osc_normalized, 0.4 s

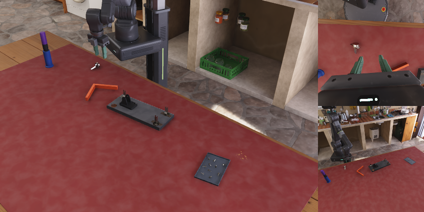R 317 216 119, -7 -7 -100, -44 90 -3, 46. Base. Camera 864 1816 971, -40 -70 -59, -87 50 0

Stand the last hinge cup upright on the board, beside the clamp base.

[-0.022, -0.374, 0.019, -0.050, -0.018, -0.409, 0.16, 0.000, 0.000, 0.000]
